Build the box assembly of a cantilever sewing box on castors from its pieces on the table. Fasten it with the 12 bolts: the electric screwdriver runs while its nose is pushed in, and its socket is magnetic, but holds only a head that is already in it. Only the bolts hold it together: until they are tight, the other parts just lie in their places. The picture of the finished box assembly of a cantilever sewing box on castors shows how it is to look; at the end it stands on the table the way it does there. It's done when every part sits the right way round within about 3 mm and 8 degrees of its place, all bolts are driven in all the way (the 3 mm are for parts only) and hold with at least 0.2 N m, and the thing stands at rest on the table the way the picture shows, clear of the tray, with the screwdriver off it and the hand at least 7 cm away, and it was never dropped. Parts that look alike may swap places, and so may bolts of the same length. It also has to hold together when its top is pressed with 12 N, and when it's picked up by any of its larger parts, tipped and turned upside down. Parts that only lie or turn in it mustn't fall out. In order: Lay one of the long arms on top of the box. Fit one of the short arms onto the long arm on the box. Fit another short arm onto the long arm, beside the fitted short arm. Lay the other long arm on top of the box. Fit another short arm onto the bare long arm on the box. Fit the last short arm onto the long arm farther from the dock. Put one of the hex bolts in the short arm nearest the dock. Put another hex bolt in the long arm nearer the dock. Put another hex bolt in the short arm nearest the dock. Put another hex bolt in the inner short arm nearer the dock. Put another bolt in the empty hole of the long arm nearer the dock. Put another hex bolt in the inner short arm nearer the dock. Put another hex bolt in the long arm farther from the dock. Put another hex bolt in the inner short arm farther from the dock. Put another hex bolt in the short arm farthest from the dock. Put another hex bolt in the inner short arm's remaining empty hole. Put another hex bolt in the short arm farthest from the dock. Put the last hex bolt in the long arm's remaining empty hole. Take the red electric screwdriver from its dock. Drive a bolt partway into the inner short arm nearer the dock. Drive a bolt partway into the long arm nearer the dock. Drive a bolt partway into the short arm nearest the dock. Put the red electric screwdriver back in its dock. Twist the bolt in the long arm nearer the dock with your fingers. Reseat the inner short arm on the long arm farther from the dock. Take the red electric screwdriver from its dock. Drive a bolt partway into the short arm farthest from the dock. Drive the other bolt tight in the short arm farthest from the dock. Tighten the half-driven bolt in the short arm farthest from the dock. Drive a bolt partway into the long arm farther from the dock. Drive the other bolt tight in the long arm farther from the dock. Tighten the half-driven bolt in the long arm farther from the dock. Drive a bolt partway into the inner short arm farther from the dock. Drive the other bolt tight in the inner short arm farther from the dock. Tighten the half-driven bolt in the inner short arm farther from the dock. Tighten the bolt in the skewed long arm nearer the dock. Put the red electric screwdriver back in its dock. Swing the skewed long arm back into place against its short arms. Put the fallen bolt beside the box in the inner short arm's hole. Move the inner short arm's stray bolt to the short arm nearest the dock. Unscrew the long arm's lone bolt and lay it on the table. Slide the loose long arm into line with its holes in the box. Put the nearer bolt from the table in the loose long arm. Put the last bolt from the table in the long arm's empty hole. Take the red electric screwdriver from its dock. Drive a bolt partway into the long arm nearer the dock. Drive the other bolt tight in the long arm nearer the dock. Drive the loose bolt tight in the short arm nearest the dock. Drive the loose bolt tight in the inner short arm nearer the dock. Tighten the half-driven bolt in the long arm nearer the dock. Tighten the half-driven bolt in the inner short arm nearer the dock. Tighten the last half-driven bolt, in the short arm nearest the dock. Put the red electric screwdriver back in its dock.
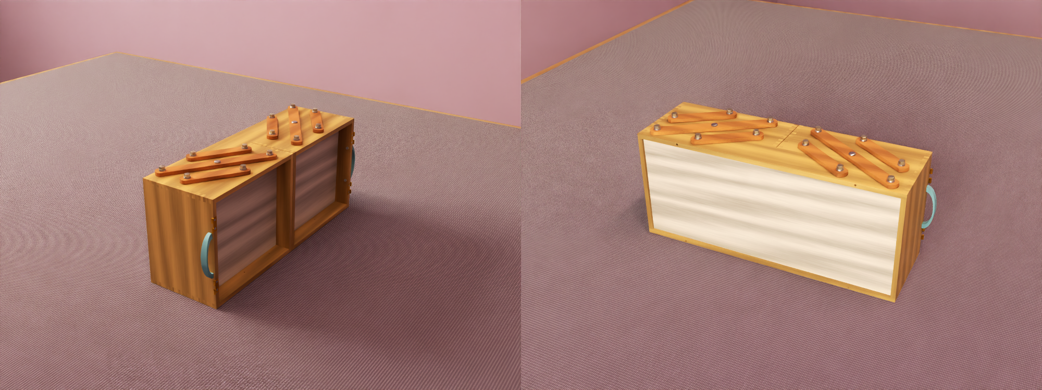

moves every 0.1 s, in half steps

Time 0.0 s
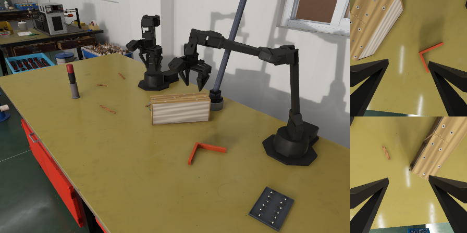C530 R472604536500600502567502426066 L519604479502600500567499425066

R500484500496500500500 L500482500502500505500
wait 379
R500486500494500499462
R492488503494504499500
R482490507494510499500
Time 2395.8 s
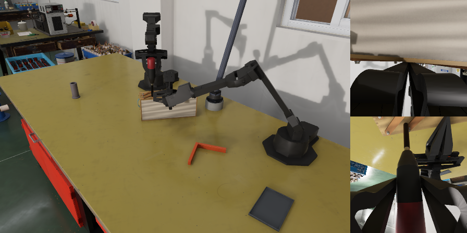C530 R474605520503571429599507510036 L496639533498540592400496499000

R511508500
R509508500503500499500
hold
hold
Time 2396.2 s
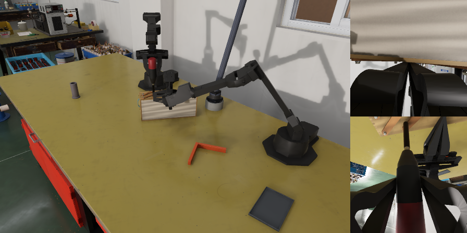C530 R476606520504571430599505511036 L496639533498540591400496499000

hold
hold
hold
R494508499
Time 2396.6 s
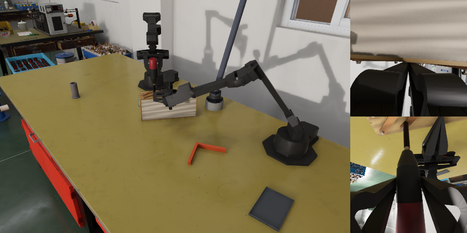C530 R476606520504571429599505511035 L496639533498540591400496499000

hold
R492508499504500502500
R491508500
R491508500
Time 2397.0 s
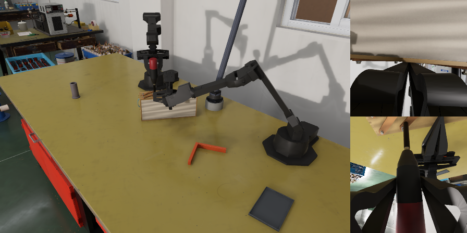C530 R476606520504571429599505511035 L496639533498540591400496499000

hold
hold
hold
hold
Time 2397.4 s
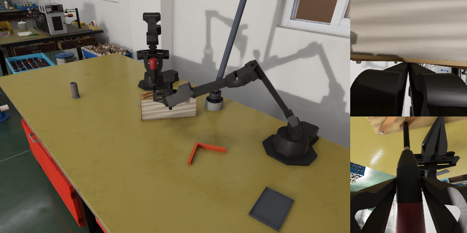C530 R477606520505571429599505511035 L496639533498540591400496499000

hold
hold
hold
hold
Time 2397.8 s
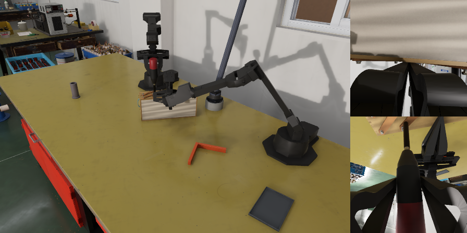C530 R476606520505571429599505511035 L496639533498540591400496499000

hold
hold
hold
hold
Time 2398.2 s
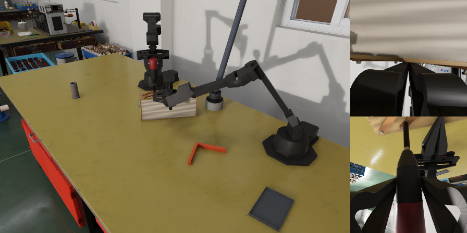C530 R476606520505571429599505511035 L496639533498540591400496499000

hold
hold
hold
hold
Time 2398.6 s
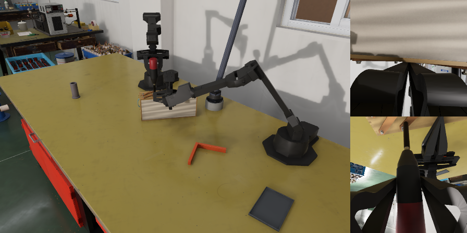C530 R476606520505571430599505511035 L496639533498540591400496499000

hold
hold
hold
hold
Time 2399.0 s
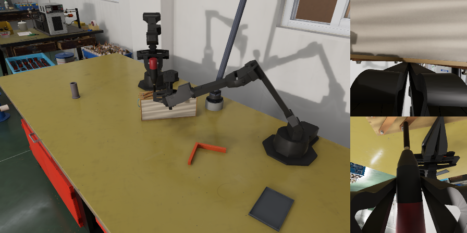C530 R476606520505571430599505511035 L496639533498540591400496499000

hold
hold
hold
hold
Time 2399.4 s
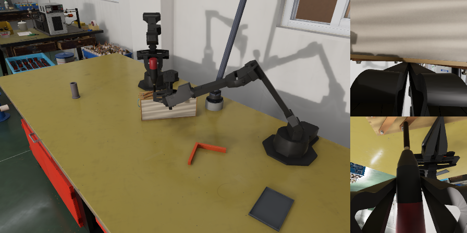C530 R476606520505571430599505511035 L496639533498540591400496499000

hold
hold
R494494499499500502500
R496466498491500500500
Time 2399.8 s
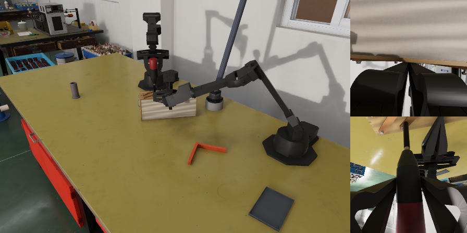C530 R476606520505571430599505511035 L496639533498540591400496499000

R497446497487500499500
R495436498485502500500
R493430497
R491422496482502501500
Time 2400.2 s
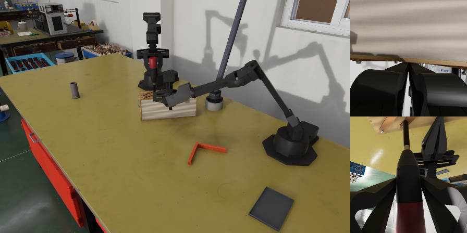C530 R476604520504571429599505511035 L496639533498540591400496499000

R491420496
R490420498
R488426497483502499500
R490430498
